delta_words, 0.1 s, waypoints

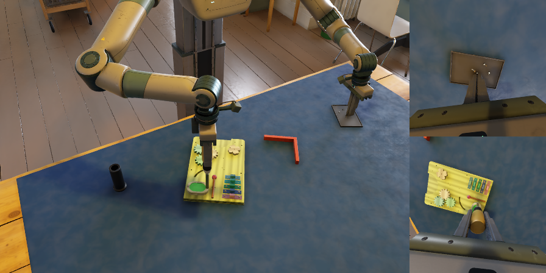R 6 793 724, 1 100 0, 4 0 -100, 34. L 646 960 1149, 8 100 2, -31 0 95, 2. Base. Camera 1736, 0 69 72, 100 0 0

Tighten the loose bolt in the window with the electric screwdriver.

R left 1 down 4 tipaway 1 close 34 L near 1 tipaway 0 close 2 B500500499
